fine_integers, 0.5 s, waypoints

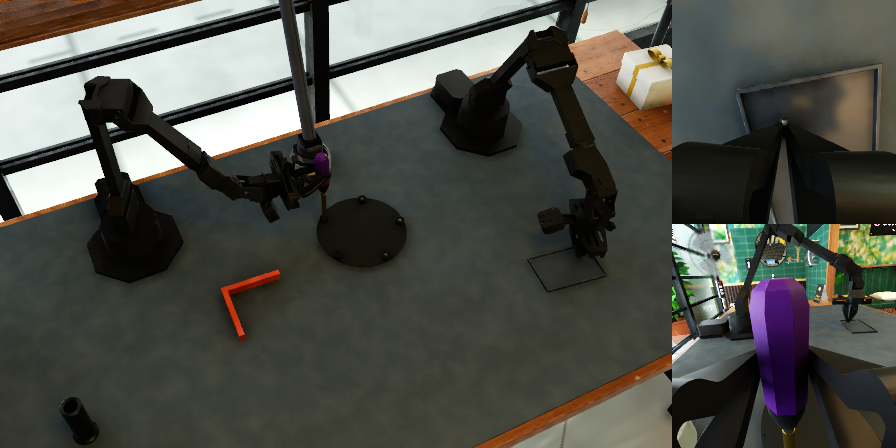R 184 -46 168, 11 99 -11, 99 -11 0, 30. L 524 428 15, 0 0 -100, 93 -37 0, 2. Camera 1222 -504 1310, -59 28 -76, 43 90 0
18350,-4625,16752,-13727,-12296,-12346,2954,52445,42802,1501,-25944,-17695,-59,168

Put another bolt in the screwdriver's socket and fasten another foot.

18369,-4760,16627,-13753,-12261,-12374,1965,52142,42485,2769,-25523,-18410,58,0
